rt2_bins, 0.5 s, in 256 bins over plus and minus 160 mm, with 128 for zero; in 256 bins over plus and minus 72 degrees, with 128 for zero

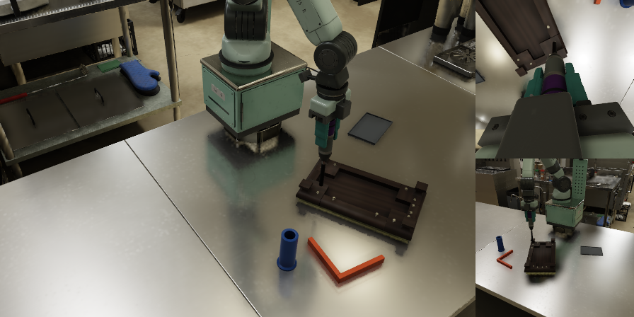R 390 -64 226, 4 2 -100, 21 -98 -1, 33. Camera 972 -709 882, -63 42 -65, 56 83 0

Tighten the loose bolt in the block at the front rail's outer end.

0 127 128 119 128 129 128 192
